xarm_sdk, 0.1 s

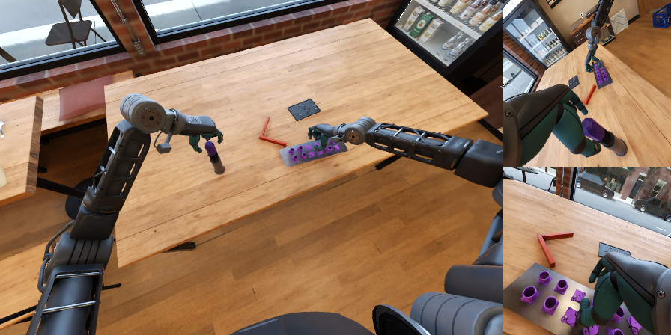R 552 -384 40, -7 26 -96, 100 5 -5, 20, tips 17 23 107, 17 71 108, 7 44 74, -10 40 66. L 548 44 209, 0 0 -100, -26 97 0, 37, tips 15 -11 125, 15 -82 125, 6 -44 74, -10 -40 66. Base. Head -15 66. Camera 218 -15 703, 40 -10 -91, -25 -97 0
right.set_servo_cartesian([551.7, -383.6, 40.5, -176.8, -15.1, 92.0])
right.set_gripper_position(173)
right.move_thumb(16.9, 22.8, 106.8)
right.move_index(16.7, 71.1, 107.8)
right.move_middle(6.6, 43.7, 74.0)
right.move_ring(-9.9, 40.2, 65.9)
left.set_servo_cartesian([548.5, 43.6, 209.0, -179.9, -0.1, -165.1])
left.set_gripper_position(329)
left.move_thumb(15.0, -10.8, 124.6)
left.move_index(15.2, -82.2, 125.3)
left.move_middle(6.4, -43.8, 73.8)
left.move_ring(-9.7, -40.3, 66.0)
base.move(0.0, 0.0, 0.0)
head.move(-14.7, 65.8)

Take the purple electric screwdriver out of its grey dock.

right.set_gripper_position(174)
right.move_thumb(16.1, 22.7, 106.8)
right.move_index(16.5, 71.1, 107.7)
right.move_middle(6.6, 43.7, 73.8)
right.move_ring(-9.9, 40.2, 65.8)
left.set_servo_cartesian([548.5, 43.6, 209.2, -179.9, -0.1, -165.1])
left.set_gripper_position(277)
left.move_thumb(15.0, -15.2, 124.6)
left.move_index(15.3, -77.5, 125.3)
left.move_middle(6.5, -43.8, 73.9)
left.move_ring(-9.7, -40.4, 65.7)
base.move(-0.1, 0.0, 0.0)
head.move(-14.6, 65.8)
